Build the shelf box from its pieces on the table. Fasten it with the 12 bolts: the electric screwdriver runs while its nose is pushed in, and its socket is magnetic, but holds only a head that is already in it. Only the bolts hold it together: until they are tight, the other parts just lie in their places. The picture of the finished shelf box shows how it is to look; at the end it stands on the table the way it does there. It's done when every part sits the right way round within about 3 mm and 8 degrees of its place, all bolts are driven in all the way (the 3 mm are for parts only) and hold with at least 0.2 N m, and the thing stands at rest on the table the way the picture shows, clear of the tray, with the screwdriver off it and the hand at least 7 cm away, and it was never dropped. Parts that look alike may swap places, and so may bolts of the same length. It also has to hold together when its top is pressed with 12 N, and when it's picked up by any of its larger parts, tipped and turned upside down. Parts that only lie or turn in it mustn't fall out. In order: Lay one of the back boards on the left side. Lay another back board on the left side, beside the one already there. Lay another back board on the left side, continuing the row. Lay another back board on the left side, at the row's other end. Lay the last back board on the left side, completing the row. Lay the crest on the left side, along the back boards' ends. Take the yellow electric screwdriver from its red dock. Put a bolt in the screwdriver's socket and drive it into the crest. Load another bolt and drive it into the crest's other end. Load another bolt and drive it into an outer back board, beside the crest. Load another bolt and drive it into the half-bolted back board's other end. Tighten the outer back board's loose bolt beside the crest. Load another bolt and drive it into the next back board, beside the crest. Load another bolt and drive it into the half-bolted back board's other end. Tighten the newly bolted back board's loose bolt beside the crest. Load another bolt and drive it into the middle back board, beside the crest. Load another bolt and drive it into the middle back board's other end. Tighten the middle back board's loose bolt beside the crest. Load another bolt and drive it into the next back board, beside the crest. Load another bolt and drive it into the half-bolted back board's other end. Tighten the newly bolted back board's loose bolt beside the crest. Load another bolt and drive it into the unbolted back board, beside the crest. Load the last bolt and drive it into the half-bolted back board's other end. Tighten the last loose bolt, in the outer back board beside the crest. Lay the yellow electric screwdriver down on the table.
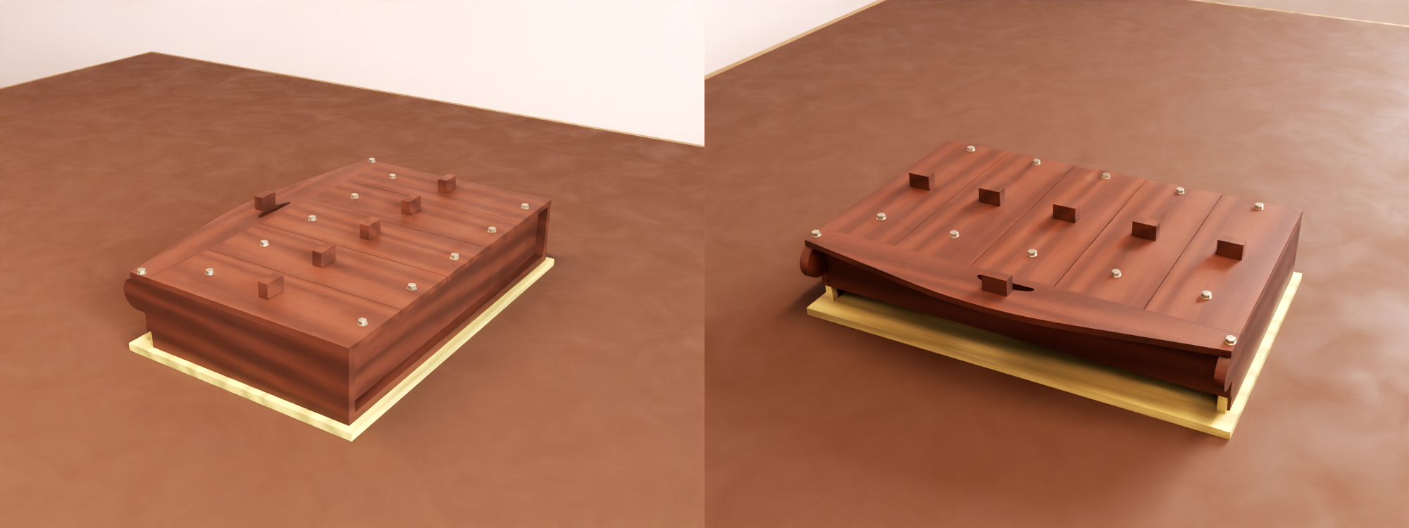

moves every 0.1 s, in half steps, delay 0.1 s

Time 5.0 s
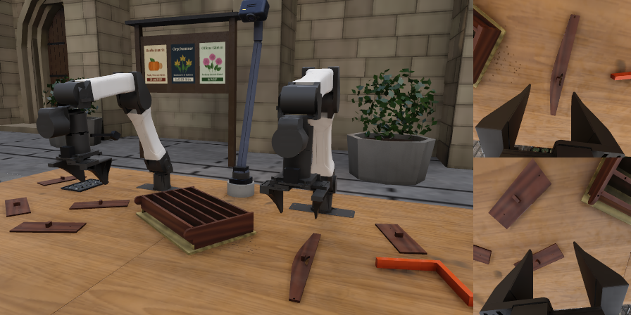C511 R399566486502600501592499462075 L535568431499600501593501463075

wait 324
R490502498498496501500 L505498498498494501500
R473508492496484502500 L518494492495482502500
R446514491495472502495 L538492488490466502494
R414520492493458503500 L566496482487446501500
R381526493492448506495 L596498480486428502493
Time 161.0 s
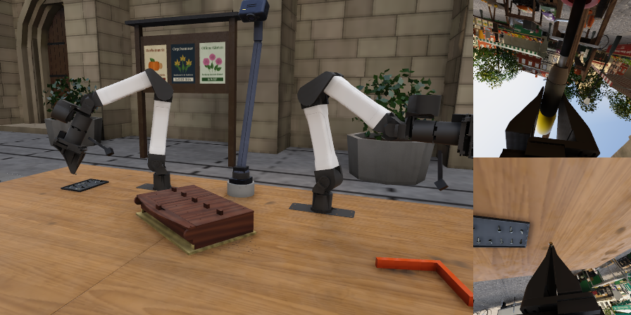C511 R355569539454586480512484402002 L656532440580500440560501580029

R569440369475436548500 L447338445478526484500
R573442378474438546500 L427360418476536484500
R581442386472440545500 L405376393471546484500
R591440390469438544500 L388382379469554483500
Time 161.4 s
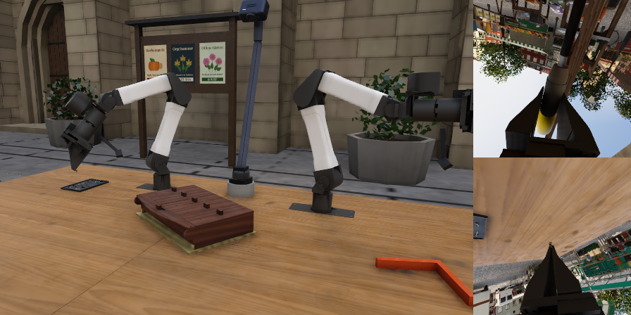C511 R367561520447572456544480413002 L652518434574496433567502574029

R604438398466436543500 L377388379467556484500
R611438405464436542500 L371388386465556485500
R619438417461436541500 L367390392465556485500
R626442425460436539500 L362390399464556487500
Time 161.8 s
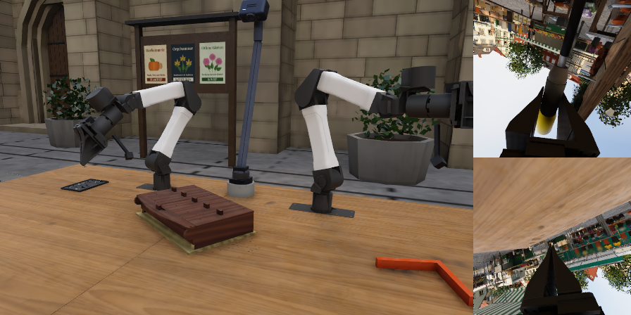C511 R382553506452554431572479433002 L635515418556494417583506555029

R632444438460436537500 L354388407464556487500
R637444449457436536500 L347384414462556488500
R636444462455436533500 L340382424461556491500
R635446474453436532500 L335384433462556493500
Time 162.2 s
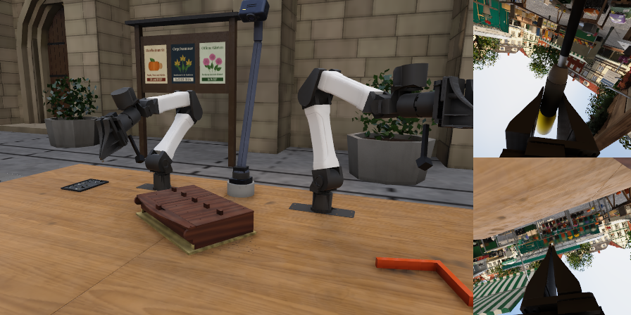C511 R402546498470534411591482462002 L615513405534491406594510533029

R633450485453438527500 L335384443463554495500
R629456496454440525500 L333386453463554495500
R622462505457444521500 L333388462462554497500
R609468514462452517500 L332390471462554499500
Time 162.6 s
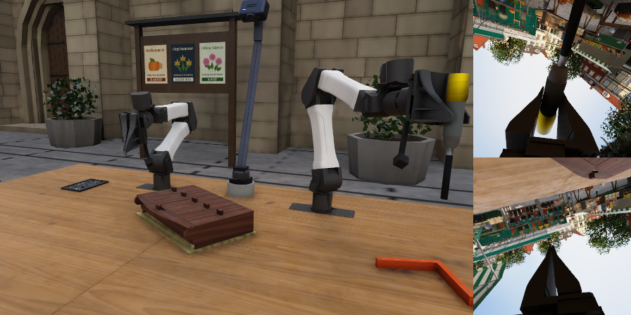C511 R422540497495512401599488494002 L593510396509488401599512508029

R585474515468462512500 L334392481463554501500
R559484511475472509500 L336394489463552501500
R533494505 L336394500464552503500
R518502501 L333394508465554505500
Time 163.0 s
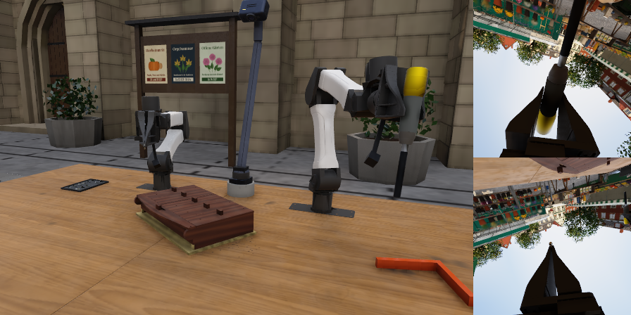C511 R434537499514498401599493514002 L570509392486485402598515484029

R511502500495494504500 L332394519466554506500
L331394528466554506500
L330394540465556509500
L331396548465556511500
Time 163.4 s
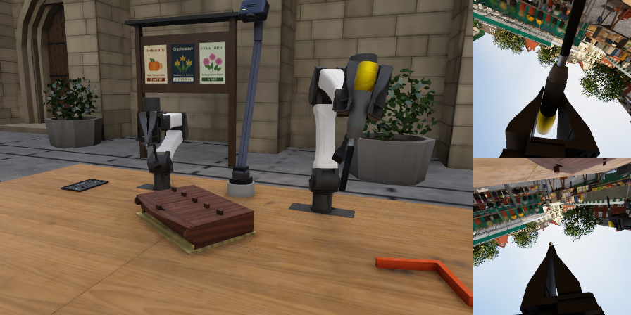C511 R435537499515497401599494516002 L547506393463483409590517460029

L335396557467556510500
L339398566468556512500
L343400575469554514500
L347402585470554515500
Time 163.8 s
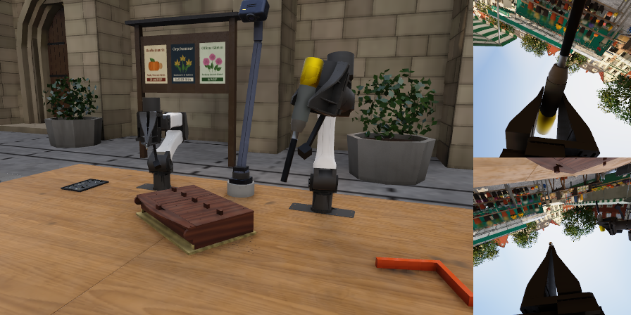C511 R435537499515497401599494516002 L523504400442480421577518439029

L352406591472554515500
L359408597472554517500
L367408604474554516500
L371408614475554518500
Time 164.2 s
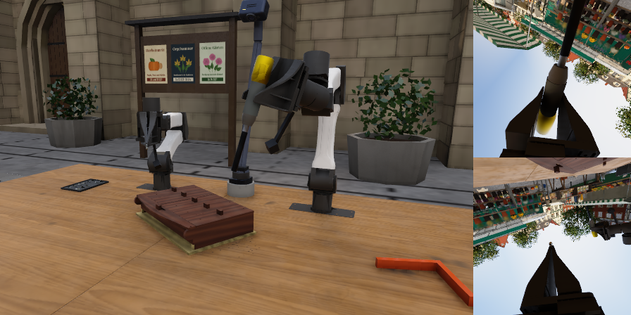C511 R435537499515497401599494516002 L502503411424478438558520421029

L377408622475554518500
L382410628476554519500
L388412634477554521500
L396416637478554520500
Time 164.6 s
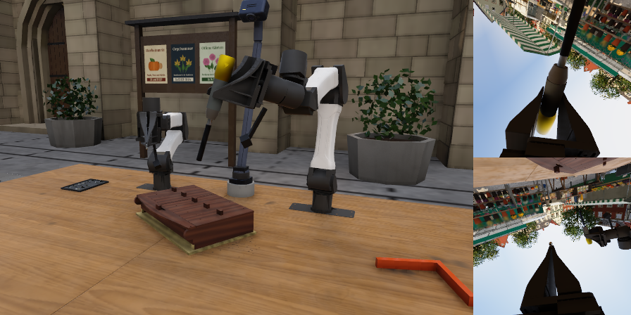C511 R435537499515497401599494516002 L484501426412476459537520409029

L405416642478554520500
L413416645481554521500
L423416647481552521500
L432418648482552523500
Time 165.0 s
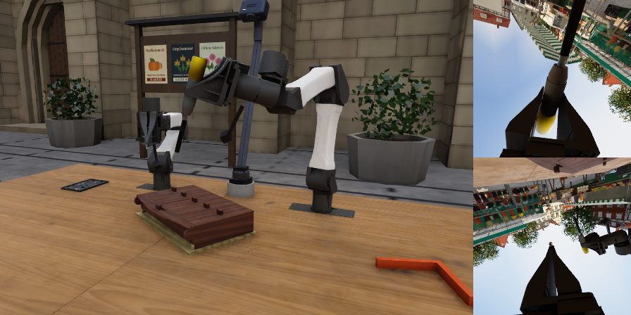C511 R435537499515497401599494516002 L469500445405475482513521403029

L440422651484552522500
L447424654485552522500
L454426660485552522500
L460428664488552523500
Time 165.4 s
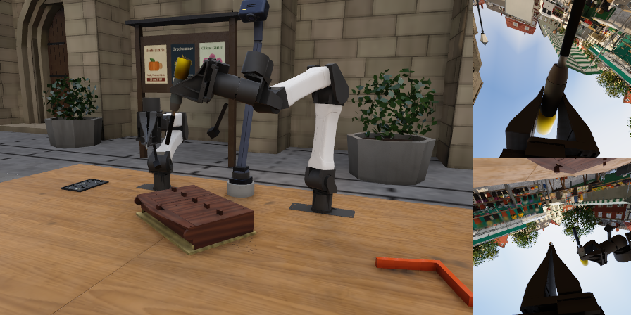C511 R435537499515497401599494516002 L459498465404473505489521403029

L469430653488548523500
L479432636488542523500
L489434605490532522500
L497434573491522524500
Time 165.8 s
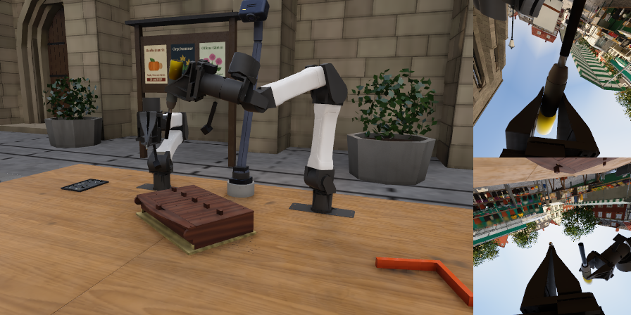C511 R435537499515497401599494516002 L453498486408473527467521408029

L502434545
hold
hold
hold
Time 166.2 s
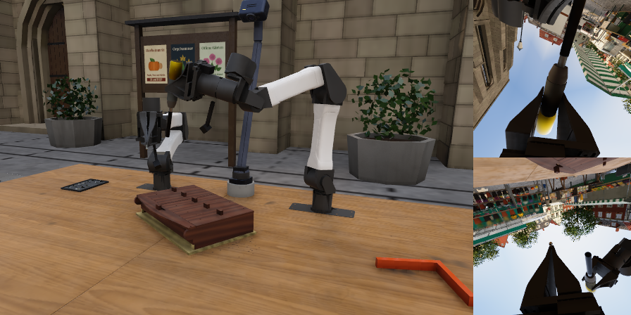C511 R435537499515497401599494516002 L452497492410472533461521410029

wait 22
R504500500500498500500
R509504500507496490500
R513510499518494477500
R518520496531494460500
R521530493543494444500
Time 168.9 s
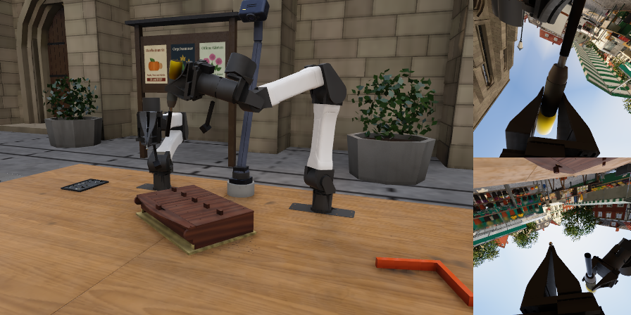C511 R435537499516497401598492516002 L452497493410472533461521411029

R522536490554496428500
R520540487562500418500
R518540486567504409500
R515538485568508407500
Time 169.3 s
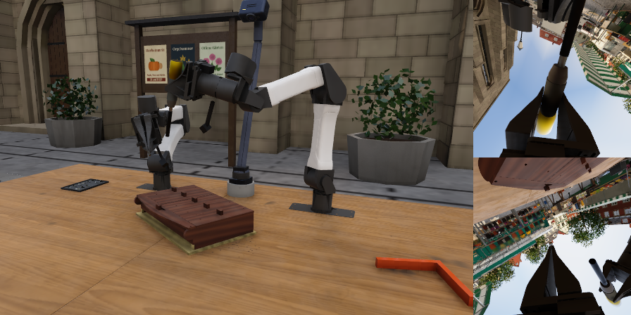C511 R436543497518513403593466512002 L452497493410472533461521411029

R514530487566512406500
R512526488565516404500
R509524485566520401500
R504518483567526399500 L504438505
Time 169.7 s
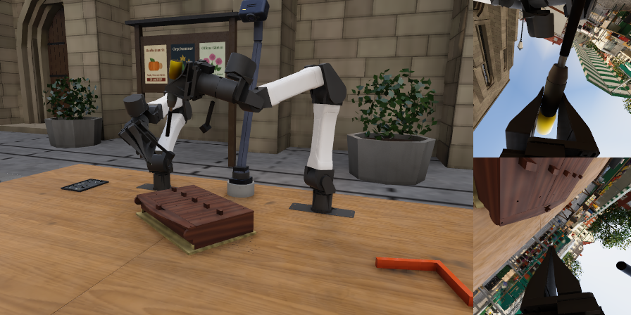C511 R436549493522535409573433491002 L452497493410472533461521411029

R498512481566530397500 L499434492492498527500
R492510477567534394500 L488432477490494533500
R485508476567538394500 L472436460491490539500
R479506472567540394500 L454444446491488543500
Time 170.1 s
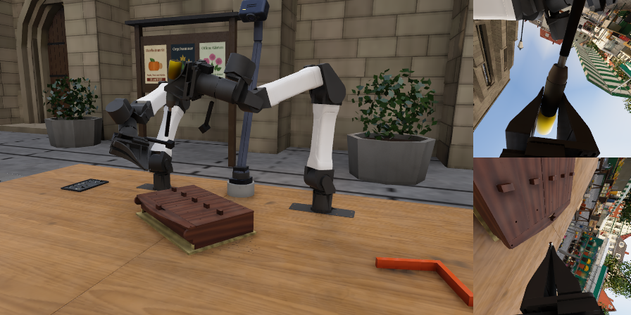C511 R434554490528551419538416461002 L451497492410471533461521410029

R472504471565542395500 L438462429491486545500
R467504471563544396500 L429482413493484544500
R462506469563548396500 L429500407493484544500
R455508467564550393500 L433512407495484544500
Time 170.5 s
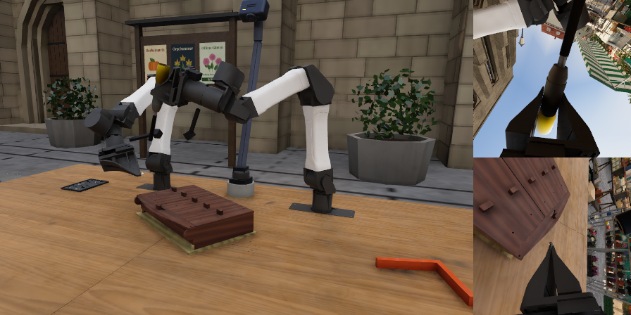C511 R429558485538559429491426433002 L441501485411466531461517409029

R445514465566552392500 L442520412494484542500
R436518463563552396500 L451524419495486539500
R435522467558548407500 L465520430496486535500
R442522473547540423500 L476510441498488531500
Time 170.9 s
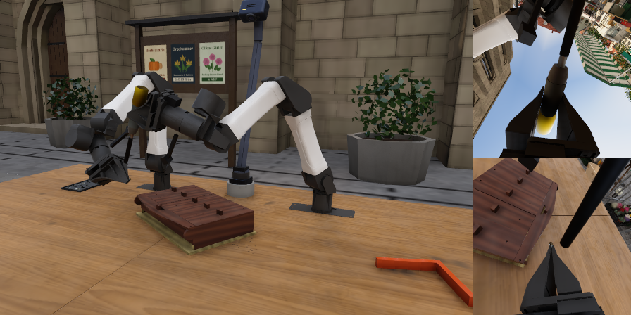C511 R421563480549560437449461423002 L429516473412462527465517408029

R456514480535530441500 L486494454499490527500
R468508486523522457500 L494474466498490525500
L500456474
R488494492505508482500 L504446479496492526500
